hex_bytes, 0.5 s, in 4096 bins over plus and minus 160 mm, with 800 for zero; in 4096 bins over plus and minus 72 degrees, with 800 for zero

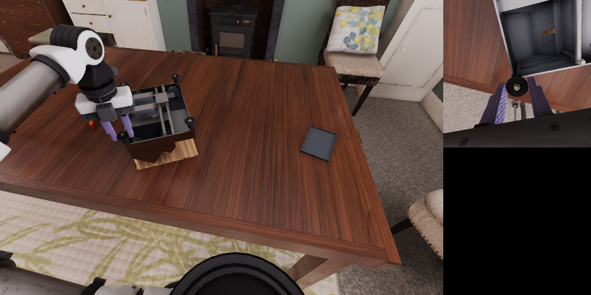R -264 381 392, 0 100 -1, 95 0 32, 31. Base. Head 11 48. Camera 538, 0 74 67, 100 0 0

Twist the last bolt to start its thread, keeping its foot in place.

8037F37928008007F2CC2800800800800800
